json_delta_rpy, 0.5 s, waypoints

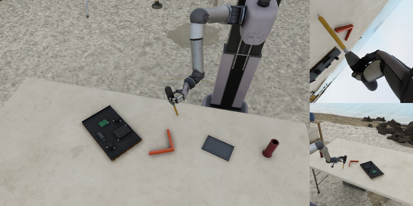R 548 -410 175, 33 -91 -25, 94 35 -4, 27, tips 13 20 104, 17 60 105, 4 58 106, -10 59 102. Base. Camera 1402 -296 1125, -64 -15 -76, -21 98 -1

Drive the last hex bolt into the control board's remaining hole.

{"arm": {"position": {"x": -0.5, "y": 2.6, "z": -2.0}, "rotation": {"roll": -16.9, "pitch": -5.6, "yaw": 15.0}, "grip": 0.15, "thumb": {"thumb_x": -1.3, "thumb_y": 34.9, "thumb_z": -15.0}, "index": {"index_x": 1.0, "index_y": -15.0, "index_z": -4.0}, "middle": {"middle_x": 0.1, "middle_y": -19.0, "middle_z": -9.0}, "ring": {"ring_x": 0.5, "ring_y": -5.4, "ring_z": -1.4}}, "base": {"forward": 0.2, "left": 0.0, "turn_left": 0.0}}
